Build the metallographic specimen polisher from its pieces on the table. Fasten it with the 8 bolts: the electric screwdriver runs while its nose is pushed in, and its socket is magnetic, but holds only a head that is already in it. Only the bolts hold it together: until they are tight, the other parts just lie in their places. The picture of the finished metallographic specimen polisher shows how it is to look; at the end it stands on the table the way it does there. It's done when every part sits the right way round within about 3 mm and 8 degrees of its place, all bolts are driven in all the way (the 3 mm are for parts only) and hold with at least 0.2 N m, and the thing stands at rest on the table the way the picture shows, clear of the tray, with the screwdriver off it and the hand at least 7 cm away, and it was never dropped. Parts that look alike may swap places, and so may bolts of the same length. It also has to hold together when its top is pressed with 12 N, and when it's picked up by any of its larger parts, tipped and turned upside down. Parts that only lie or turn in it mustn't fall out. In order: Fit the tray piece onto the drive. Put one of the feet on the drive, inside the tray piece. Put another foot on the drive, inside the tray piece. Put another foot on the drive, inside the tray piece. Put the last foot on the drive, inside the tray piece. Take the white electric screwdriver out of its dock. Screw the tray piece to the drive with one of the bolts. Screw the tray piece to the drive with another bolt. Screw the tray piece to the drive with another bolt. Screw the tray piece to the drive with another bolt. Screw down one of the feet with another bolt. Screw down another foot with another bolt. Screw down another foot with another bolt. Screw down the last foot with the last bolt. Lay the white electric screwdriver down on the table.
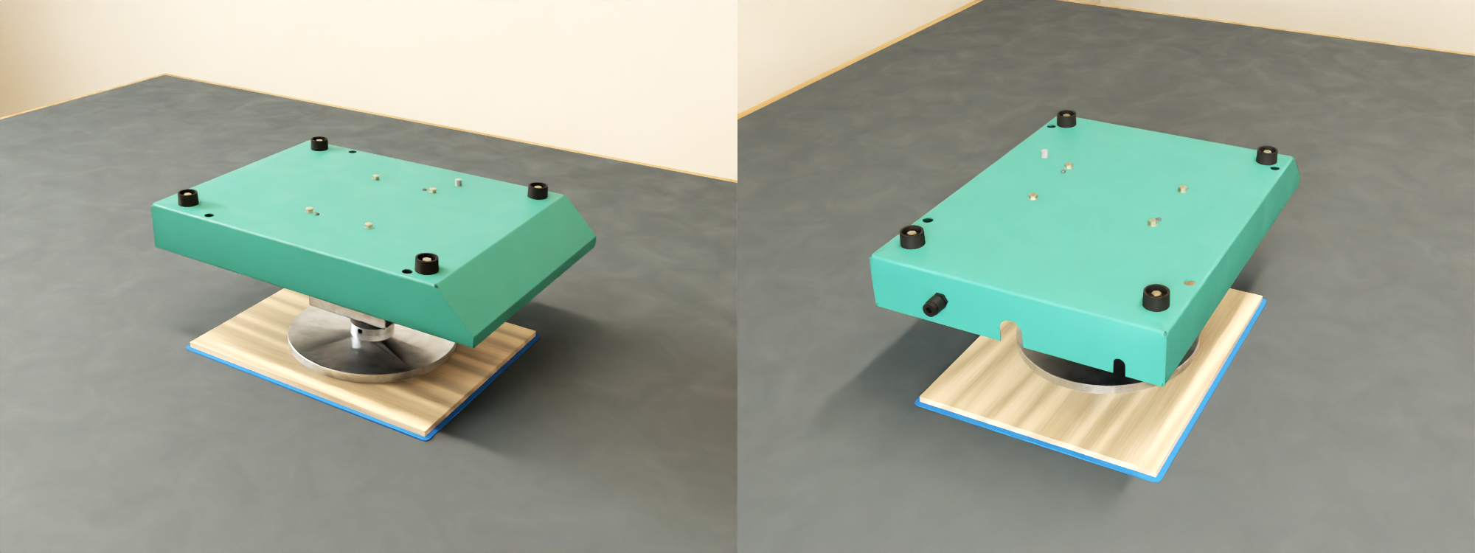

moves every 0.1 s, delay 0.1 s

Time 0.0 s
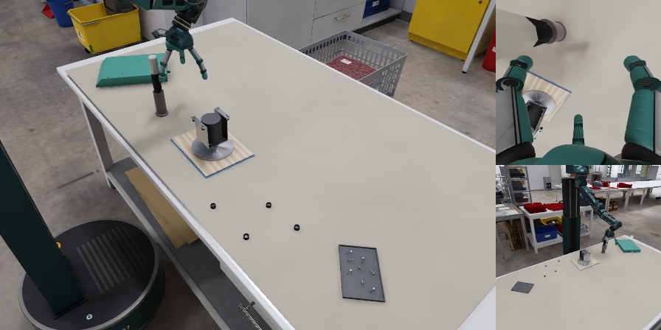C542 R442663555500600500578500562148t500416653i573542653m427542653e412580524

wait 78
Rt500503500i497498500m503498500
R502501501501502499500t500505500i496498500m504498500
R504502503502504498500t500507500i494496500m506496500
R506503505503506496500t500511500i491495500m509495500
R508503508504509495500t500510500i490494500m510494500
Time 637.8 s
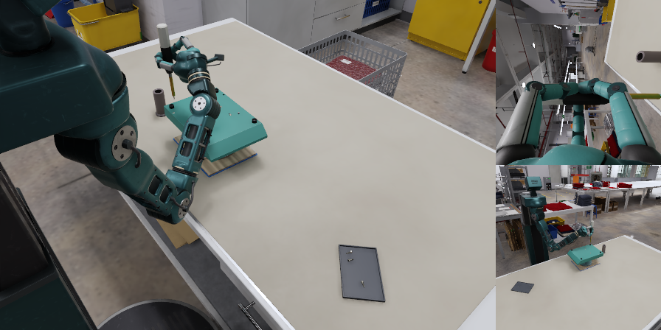C542 R442626512439503579464588469016t500492643i506504644m472516653e451677411

R498509499
R500507499
R500504499
hold
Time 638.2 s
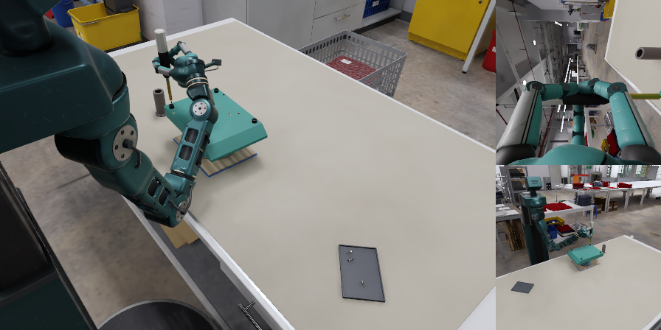C542 R441629512438502578464588469016t500492643i506504644m472516653e449677409

hold
hold
hold
hold
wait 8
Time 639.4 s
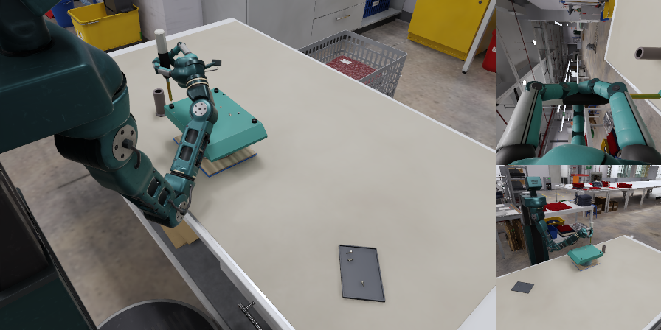C542 R441629512438502578464588469016t500492643i506504644m472516653e449678409

hold
hold
hold
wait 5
R500500500
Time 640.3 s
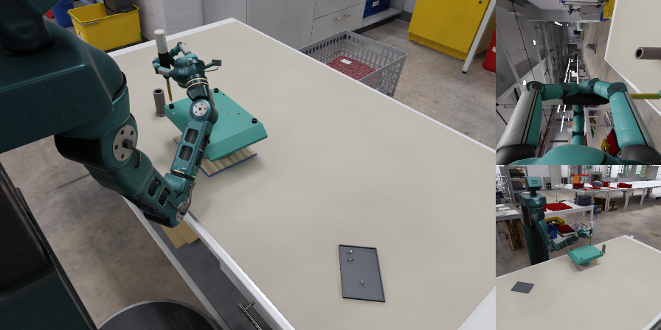C542 R441629512438502578464588469016t500492643i506504644m472516653e449678409

R499501500
R499503500
R499503500
R499503500
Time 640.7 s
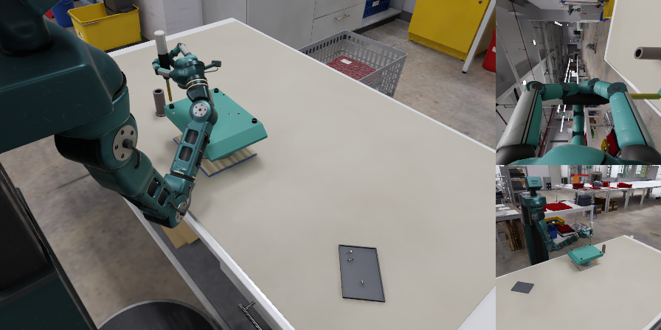C542 R441630512438502578464588469016t500492643i506504644m472516653e449678408

R500503500
R500503499
hold
R500501499
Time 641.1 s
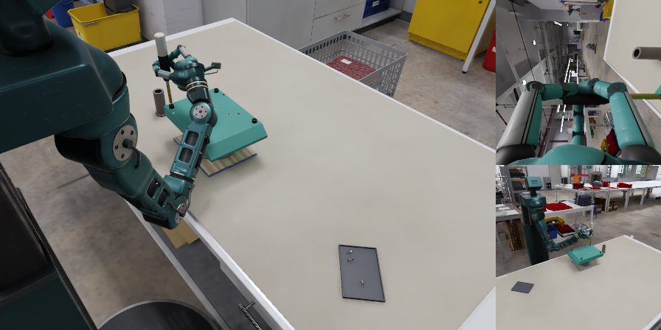C542 R441632512438502578464588469016t500492643i506504644m472516653e449678408

hold
R500501500
R500501500
R500502500
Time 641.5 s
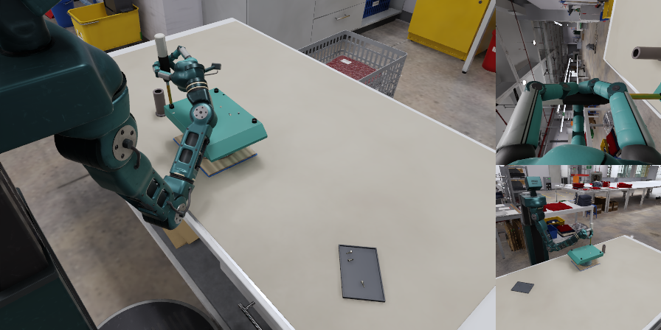C542 R441633512438502578464588469016t500492643i506504644m472516653e449678407

hold
R499500500
R499501499
R500501499
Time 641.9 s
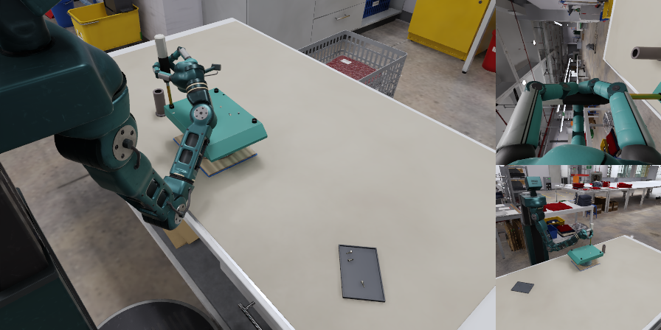C542 R440633512438502578464588469016t500492643i506504644m472516653e449678407

R501501500
hold
R500501500
hold
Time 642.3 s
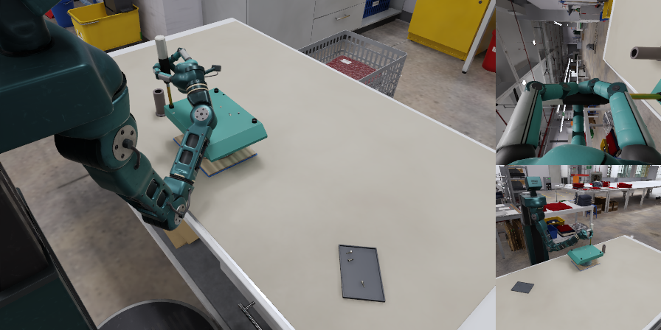C542 R441634512438502578464588469016t500492643i506504644m472516653e448678407

hold
R500501500
hold
hold
hold
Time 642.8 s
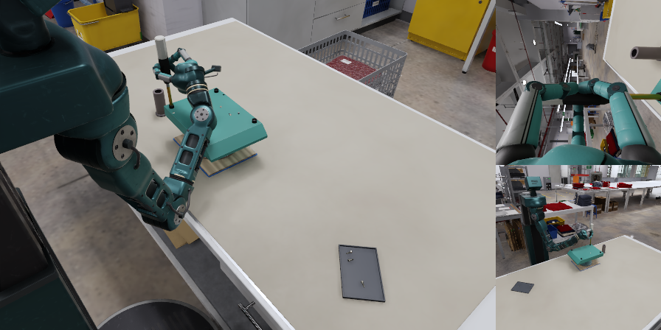C542 R441634512438502578464588469015t500492643i506504644m472516653e448678407

hold
hold
hold
Ri487492490
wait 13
R501503500
R501504500
R501505501
R500505501
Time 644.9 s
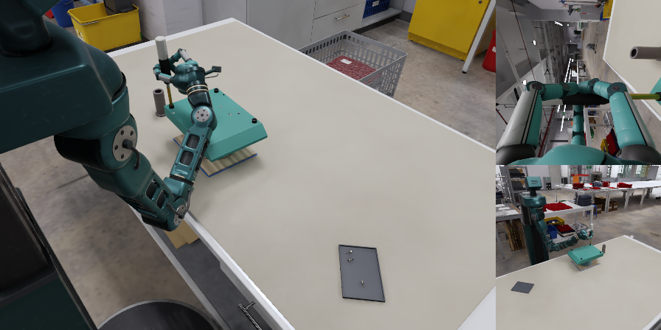C542 R441634512438501578464588469015t500492643i506504644m471516653e448678407

R500505501
R500505500499500500500
R501505500
hold
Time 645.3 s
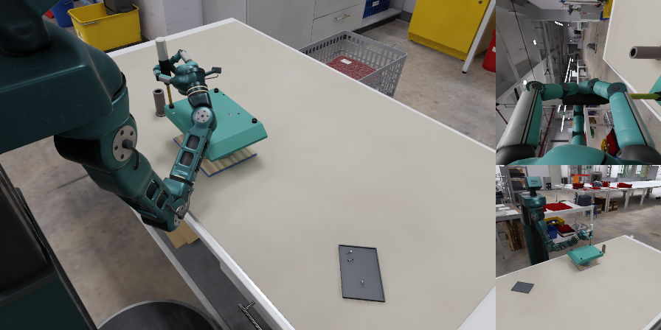C542 R441635512437501578463588469015t500492643i506503644m471516653e448679406

hold
hold
hold
hold
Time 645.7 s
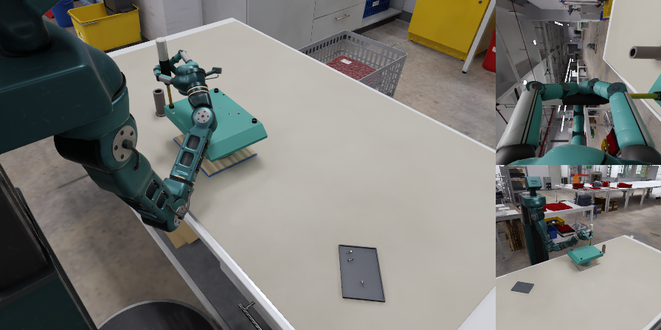C542 R441635512437501578463588469015t500492643i506503644m471516653e448679406

hold
hold
R500505501
hold
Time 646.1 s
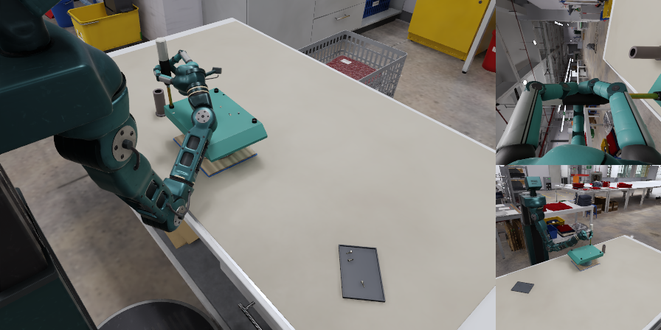C542 R441635512437501578463588469015t500492643i506503644m471516653e448679406

hold
hold
hold
hold
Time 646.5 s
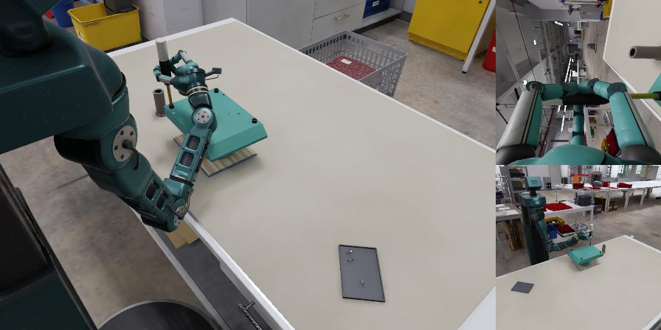C542 R441635512437501578463588469015t500492643i506503644m471516653e448679406

hold
hold
R500505502
hold
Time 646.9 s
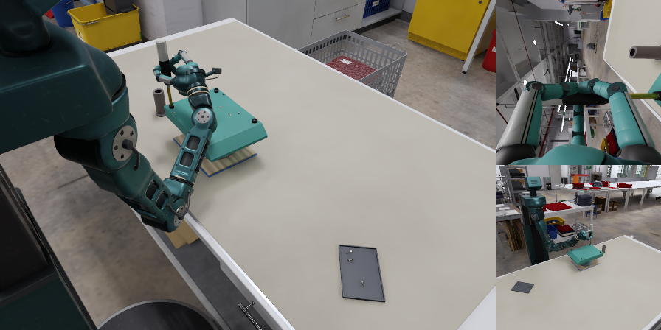C542 R441636512437501578463588469015t500492643i506503644m471516653e448679406

hold
hold
hold
hold
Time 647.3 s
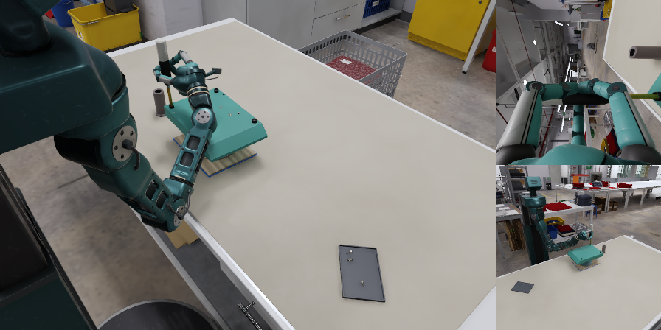C542 R441636512437501578463588469015t500492643i506503644m471516653e448679406

hold
R501505500
hold
R500504501
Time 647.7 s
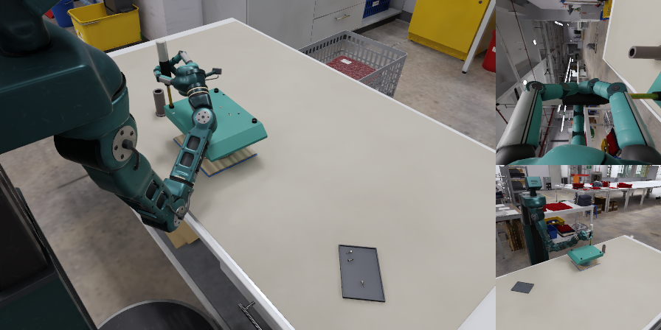C542 R441636512437501578463588469015t500492643i506503644m471516653e448679406

hold
hold
hold
R500505501
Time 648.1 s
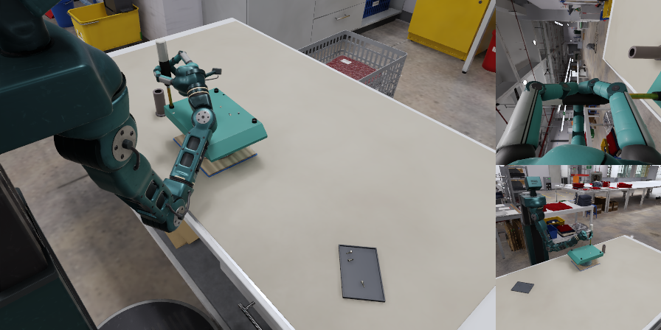C542 R441636512437501578463588469015t500492643i506503644m471516653e448679406

hold
hold
hold
hold
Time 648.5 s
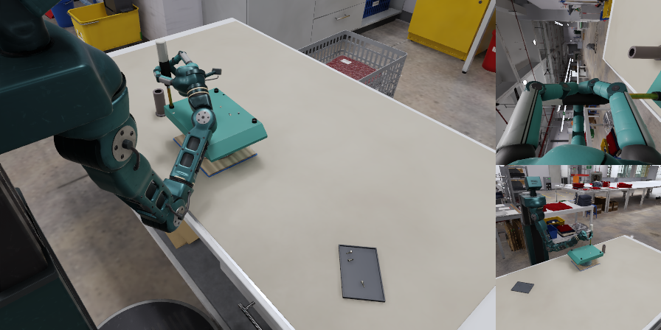C542 R441636512437501578463588469015t500492643i506503644m471516653e448679406

hold
hold
R500505501
hold
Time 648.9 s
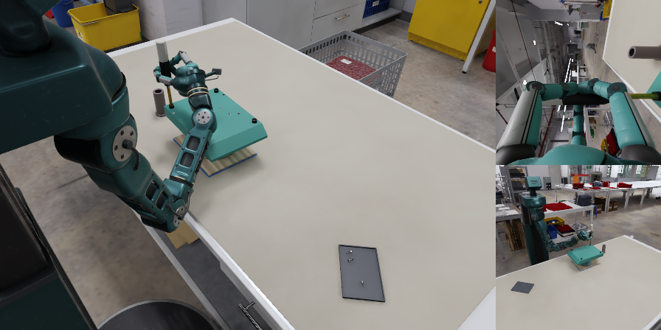C542 R441636512437501578463588469015t500492643i506503644m471516653e448679406

hold
hold
R501504501t500505497
Rm538478477
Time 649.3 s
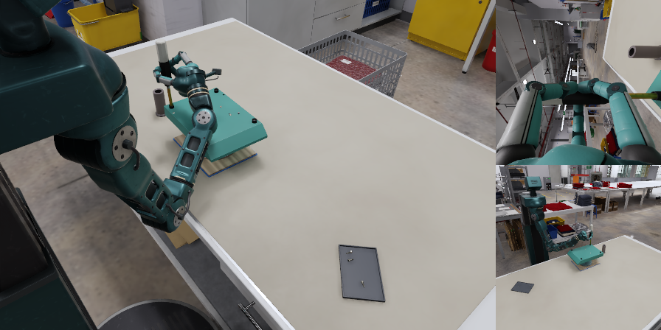C542 R441636512437501578463588469016t500491644i506504644m471517653e448679406

R500504501i488493490
Rt500504498
hold
Rt500505497i487493490m539478476
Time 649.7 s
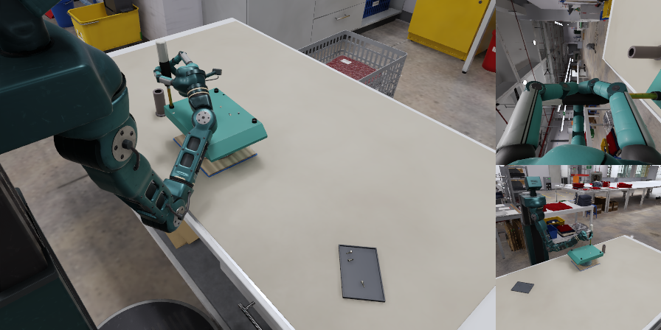C542 R441636512437501578463588469016t500492643i506504644m471517653e448679406

Rm539477475
hold
Ri486492489
Rm540477474
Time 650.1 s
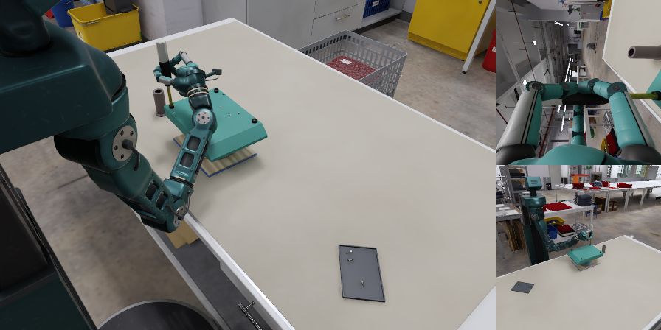C542 R441636512437501578463588469016t500492643i506504644m471517653e448679406

Rt500506497
hold
hold
hold
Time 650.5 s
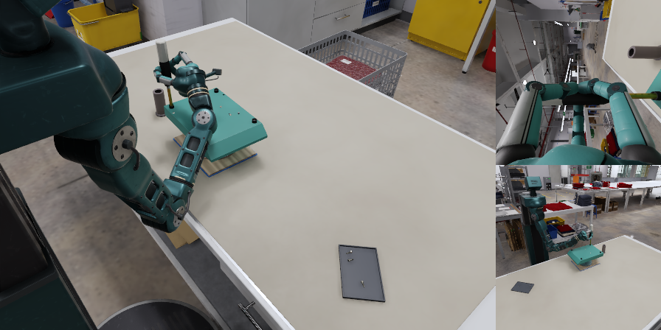C542 R441636512437501578463588469016t500492643i506504644m471517653e448679406

hold
Rt500505497m540477475
hold
hold
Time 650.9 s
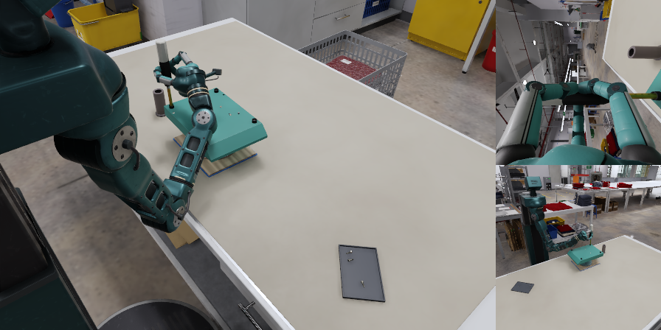C542 R441636512437501578463588469016t500492643i506504644m471517653e448679406

hold
hold
hold
hold
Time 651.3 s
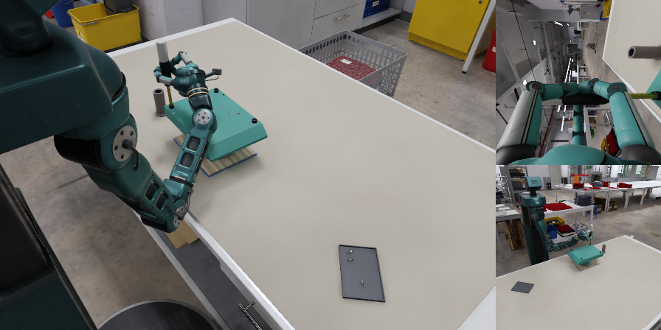C542 R441636512437501578463588469016t500492643i506504644m471517653e448679406

hold
hold
hold
hold
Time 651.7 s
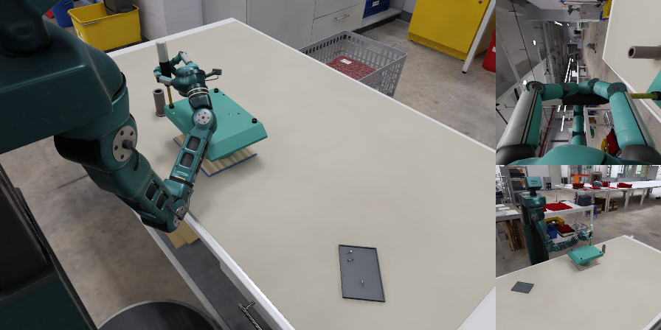C542 R441636512437501578463588469016t500492643i506504644m471517653e448679406

hold
hold
hold
hold
